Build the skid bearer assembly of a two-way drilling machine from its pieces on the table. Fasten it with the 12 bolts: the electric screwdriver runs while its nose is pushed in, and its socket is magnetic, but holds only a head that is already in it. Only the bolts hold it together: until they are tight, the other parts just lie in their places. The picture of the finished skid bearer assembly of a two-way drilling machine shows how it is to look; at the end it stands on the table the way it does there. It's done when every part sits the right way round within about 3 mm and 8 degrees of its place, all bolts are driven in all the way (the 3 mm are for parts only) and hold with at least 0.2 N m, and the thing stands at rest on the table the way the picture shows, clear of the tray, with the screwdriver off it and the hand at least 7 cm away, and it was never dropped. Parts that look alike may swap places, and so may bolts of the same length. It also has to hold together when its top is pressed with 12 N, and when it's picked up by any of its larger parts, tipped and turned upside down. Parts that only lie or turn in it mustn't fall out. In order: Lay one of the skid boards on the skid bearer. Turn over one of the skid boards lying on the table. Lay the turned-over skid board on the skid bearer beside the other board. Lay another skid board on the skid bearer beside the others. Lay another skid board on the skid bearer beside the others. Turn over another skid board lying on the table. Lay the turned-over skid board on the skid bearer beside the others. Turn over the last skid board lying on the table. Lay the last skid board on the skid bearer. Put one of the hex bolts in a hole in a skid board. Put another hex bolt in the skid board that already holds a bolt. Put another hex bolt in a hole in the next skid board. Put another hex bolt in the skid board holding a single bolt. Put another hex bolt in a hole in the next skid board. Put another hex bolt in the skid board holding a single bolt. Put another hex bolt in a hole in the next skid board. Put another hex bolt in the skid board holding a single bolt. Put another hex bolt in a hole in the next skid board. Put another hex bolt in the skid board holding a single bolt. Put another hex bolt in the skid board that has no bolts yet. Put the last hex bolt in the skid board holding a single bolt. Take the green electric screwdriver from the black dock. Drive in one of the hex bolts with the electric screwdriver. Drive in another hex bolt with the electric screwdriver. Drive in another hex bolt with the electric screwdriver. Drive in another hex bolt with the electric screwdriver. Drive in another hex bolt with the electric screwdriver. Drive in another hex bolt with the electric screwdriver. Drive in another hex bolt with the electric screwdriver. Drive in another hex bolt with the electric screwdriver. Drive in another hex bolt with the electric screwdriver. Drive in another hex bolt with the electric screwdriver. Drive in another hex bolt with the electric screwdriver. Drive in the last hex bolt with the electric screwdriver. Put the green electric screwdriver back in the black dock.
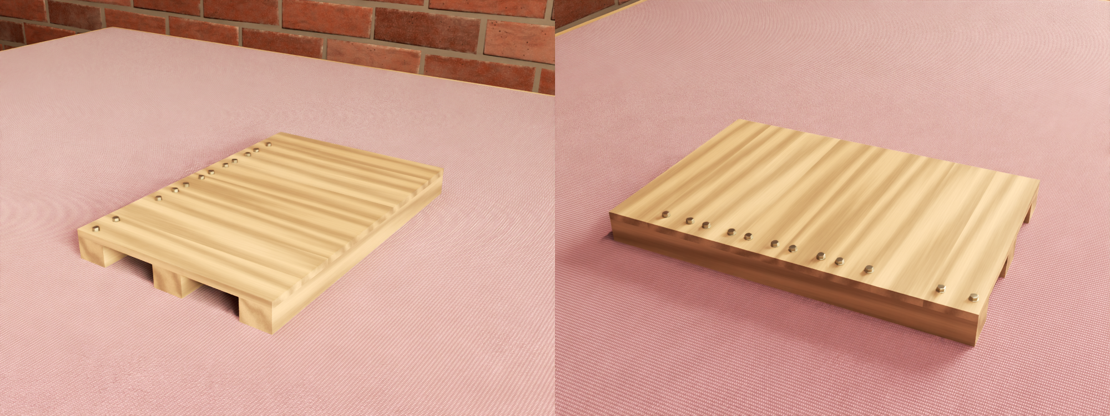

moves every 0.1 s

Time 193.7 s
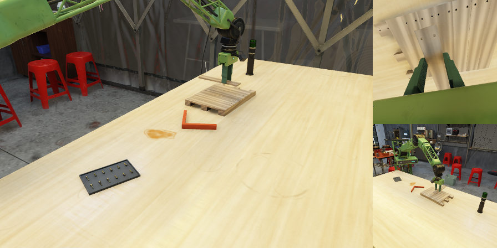C527 R548609563499600501444500417038e467492504

B550530491
B544527491
B537523493
B529518494
B520513496
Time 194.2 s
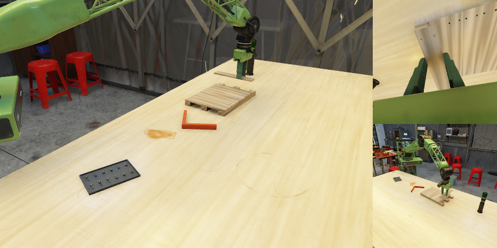C527 R569609581499600501441500419038e484492522

B511507498
hold
hold
hold
hold
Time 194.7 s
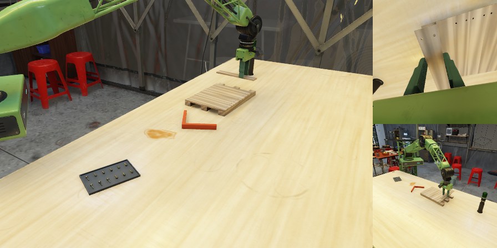C527 R572608583499600501441500420038e486491524

hold
R500500500
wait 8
R500501500
R501508500
R502517500
R502522500
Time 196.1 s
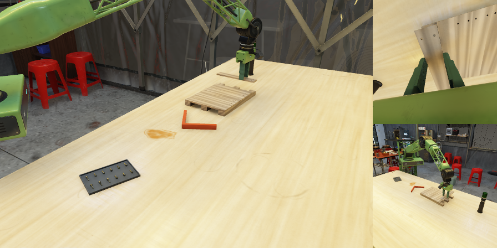C527 R572612583499600501441500420038e487494525

R501522500
R501518500
R501514500
R500508500
hold
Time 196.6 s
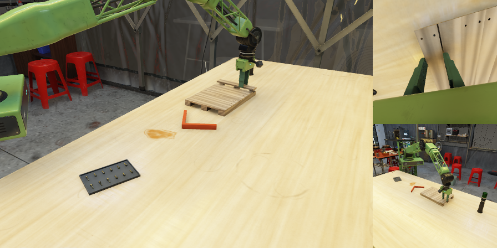C527 R573621583499600501441500420038e488500526

R500500500
hold
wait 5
R500500500499500500500
hold
R500501500
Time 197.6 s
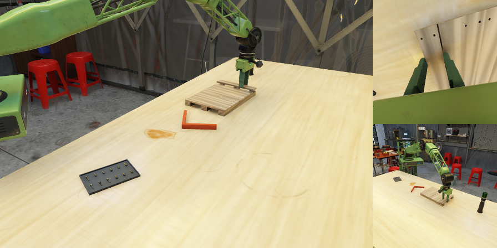C527 R573621583499600500441499420038e488500526

R500503499500501500500
R500504499
R500504500
R500503500
R500503500
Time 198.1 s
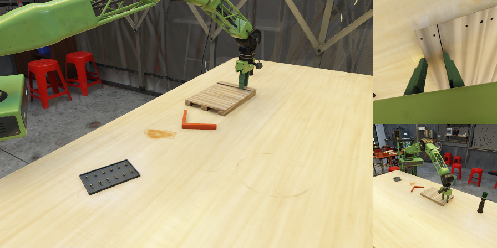C527 R573623582499600500440499420038e489502526

R500503500
R500503500
R499504500
R500500500
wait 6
R499500500
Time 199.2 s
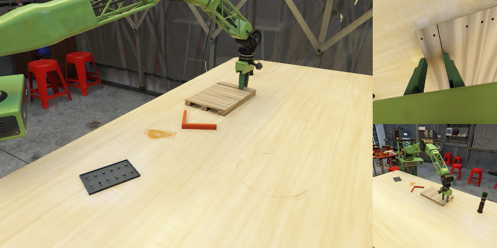C527 R573623582499600500440499420038e489502526

hold
R498500499
hold
R499500499
R499501499
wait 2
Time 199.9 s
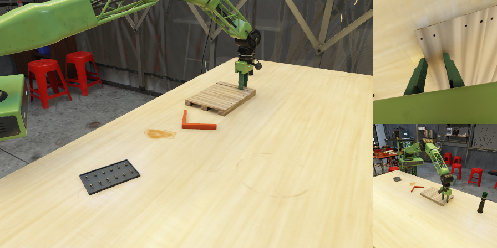C527 R572623582499600500440500420038e488501526

hold
R499501499499500501514
R499500499499500501508
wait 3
R500500500
R500499500
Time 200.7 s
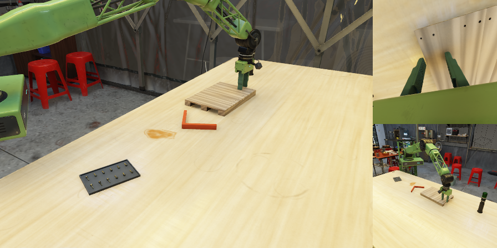C527 R572623582499600499440498420045e489501526

R500498500
R500495500
R500491500
R500490500
hold
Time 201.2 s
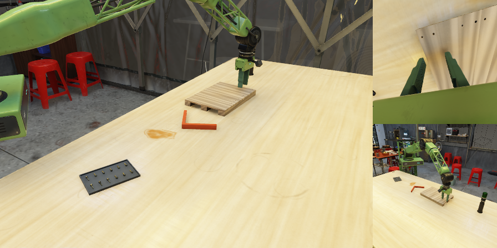C527 R572619582499600499440499420046e488499526

hold
hold
hold
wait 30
R500499500500501500467
R499491499
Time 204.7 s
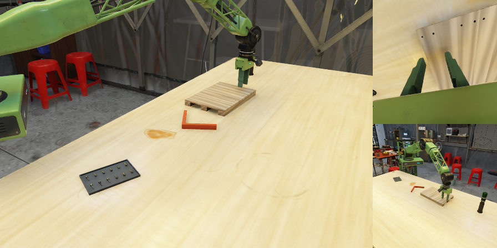C527 R572619582499600499440499420040e488499526

R497480496500503501500
R490481486499513503500
R482491476499523506500
R476500471498529507500
R476500469497530508500
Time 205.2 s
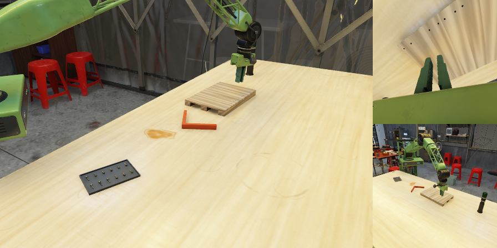C527 R563613571490600499416491446013e487488521

R475500469496530508500
R476501469496531508500
R475500470495531507500
R476500469494530508500
R476500469494530508500
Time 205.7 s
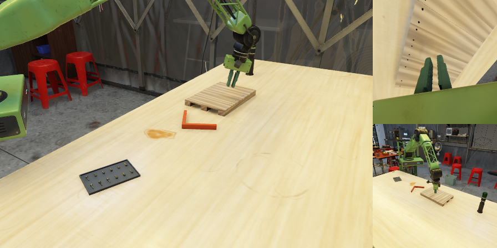C527 R550613555476597500403476500013e487478512

R476501470493530508500
R476500470492529507500
R477500470492529507500
R477500471492529508500
R478500471491529508500
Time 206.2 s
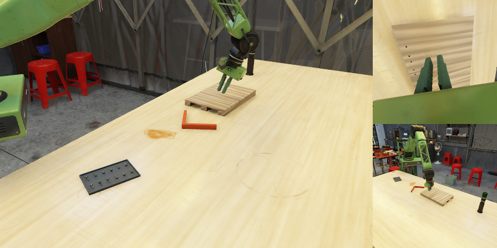C527 R537614539464593502422469554013e488471503

R477500471491529508500
R477500472490529507500
R478500471490529508500
R477500472489528508500
R478500472489528508500
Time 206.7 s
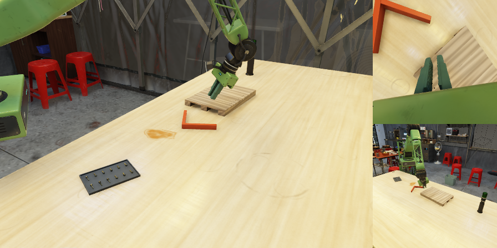C527 R524614523454589507466475591013e489465494

R478500473489528508500
R478500472488527509500
R478500472488527509500
R480500475488525509500
R483499478489522508500
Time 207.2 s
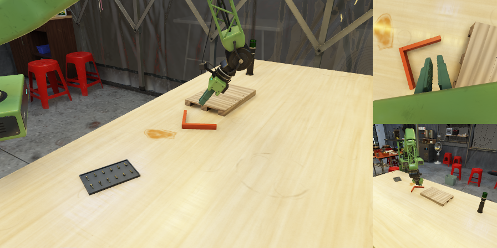C527 R512613509446583513517495598013e491462483

R489500487493514505500
R495499495
R499500499
R500500500500500501500
hold
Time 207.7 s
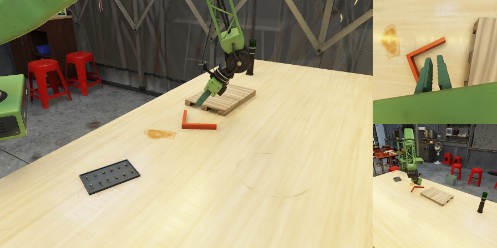C527 R510613507444581515526500597013e492461480

hold
hold
B499500500
B494497499
B487491498
B478485496
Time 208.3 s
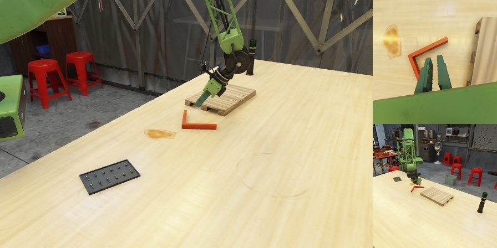C527 R509613504444581515526500597013e490461478

R500500499 B469481494
B462476493
B457471492
B452467491
B448464490
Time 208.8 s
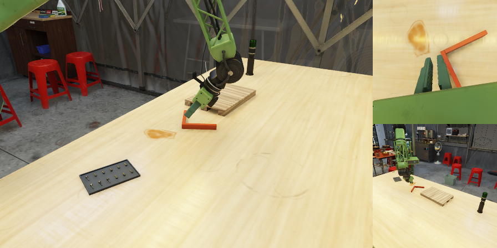C527 R498613479444581516528500596013e479461452

B445462490
B444461489
B444460489
B445461489
B448462490
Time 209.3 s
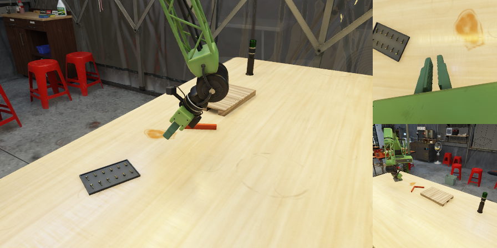C527 R481613440445581519532500595013e461461415

B452463491
B456466491
B462471492
B469476494
B476481495
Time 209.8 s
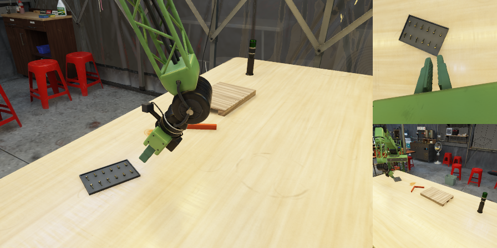C527 R468613411446581520535500594013e447461386

B483486497
B491492498
hold
hold
hold
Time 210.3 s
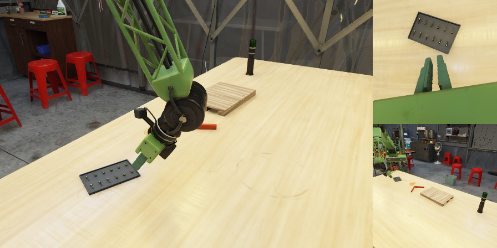C527 R466613405446581521536500593013e444461380

hold
hold
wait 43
R499500501500501500500
R493495507504509503500
R486490514509518506500
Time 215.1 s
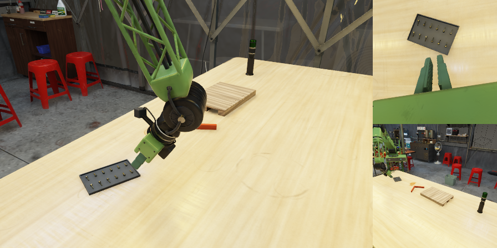C527 R464612406446580525541499591013e444461379

R481490517511525509500
R480494520511528511500
R482501519511528512500
R483509518510526512500
R486519514507521511500
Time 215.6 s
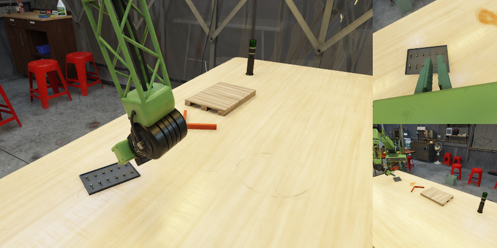C527 R456610415452564560576495565013e447463371

R491526510505516508500
R495526505503509505500
R498521502
R500512501
R500505500
